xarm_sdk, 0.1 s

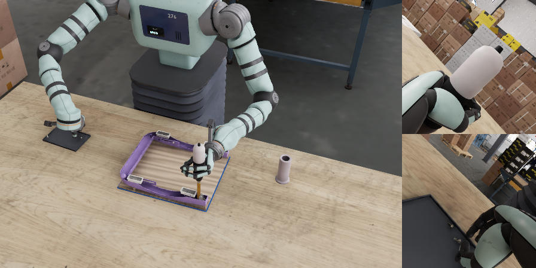R 412 -227 15, -5 -18 -98, -98 -19 8, 2, tips 15 29 91, 15 51 92, 5 36 62. L 591 286 179, 71 -70 2, -70 -71 3, 0, tips 12 -31 102, 17 -36 103, 3 -36 101. Base. Camera 1477 688 1132, -71 -28 -64, -37 93 1
right.set_servo_cartesian([411.7, -226.8, 14.8, 175.2, -9.7, -78.5])
right.set_gripper_position(21)
right.move_thumb(15.2, 28.9, 90.7)
right.move_index(15.3, 50.5, 91.7)
right.move_middle(5.1, 36.3, 62.3)
left.set_servo_cartesian([591.0, 285.8, 178.7, 65.5, -87.8, 69.9])
left.set_gripper_position(0)
left.move_thumb(12.3, -31.5, 101.8)
left.move_index(17.0, -36.4, 103.1)
left.move_middle(3.5, -35.6, 100.9)
base.move(0.0, 0.0, 0.0)

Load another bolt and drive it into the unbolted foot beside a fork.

right.set_servo_cartesian([412.0, -235.3, 9.4, 174.7, -10.3, -77.9])
right.set_gripper_position(24)
right.move_thumb(15.2, 28.9, 90.8)
right.move_index(15.3, 50.7, 91.6)
right.move_middle(5.0, 36.6, 61.7)
left.set_servo_cartesian([591.3, 286.1, 189.8, 62.9, -87.9, 72.5])
left.move_thumb(19.0, -48.7, 94.9)
left.move_index(15.1, -15.5, 90.1)
left.move_middle(3.7, -35.2, 100.9)
